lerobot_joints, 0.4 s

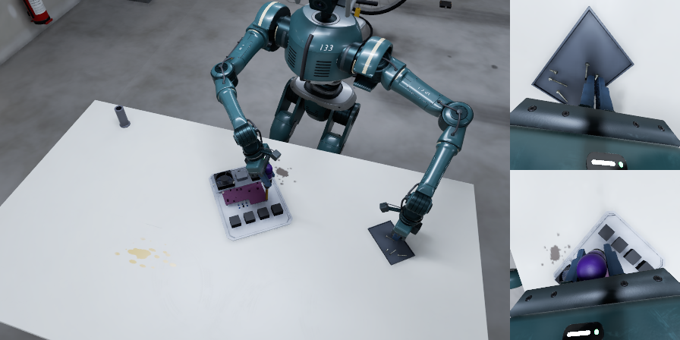R joints 80 0 -82 55 -83 77 124, 523 106 149, -12 38 -91, 95 30 0, 32. L joints 65 80 -91 79 -89 64 -93, 386 558 15, 0 0 -100, -100 4 0, 5. Torso joints 376. Base. Camera 1160 493 1136, -51 -36 -78, -58 82 0
{"right_j1.pos": 80.3, "right_j2.pos": 0.2, "right_j3.pos": -82.0, "right_j4.pos": 55.4, "right_j5.pos": -82.9, "right_j6.pos": 76.6, "right_j7.pos": 124.5, "right_grip.pos": 29, "left_j1.pos": 64.5, "left_j2.pos": 80.2, "left_j3.pos": -90.9, "left_j4.pos": 79.0, "left_j5.pos": -89.4, "left_j6.pos": 63.6, "left_j7.pos": -93.4, "left_grip.pos": 5, "t1.pos": 375.9, "forward.pos": 0.0, "left.pos": 0.0, "turn_left.pos": 0.0}

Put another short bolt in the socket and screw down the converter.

{"right_j1.pos": 79.0, "right_j2.pos": 1.1, "right_j3.pos": -82.5, "right_j4.pos": 56.8, "right_j5.pos": -83.6, "right_j6.pos": 75.1, "right_j7.pos": 124.6, "right_grip.pos": 0, "left_j1.pos": 63.8, "left_j2.pos": 79.9, "left_j3.pos": -91.5, "left_j4.pos": 79.2, "left_j5.pos": -89.8, "left_j6.pos": 62.4, "left_j7.pos": -92.8, "left_grip.pos": 0, "t1.pos": 385.4, "forward.pos": 0.1, "left.pos": 0.1, "turn_left.pos": 0.0}
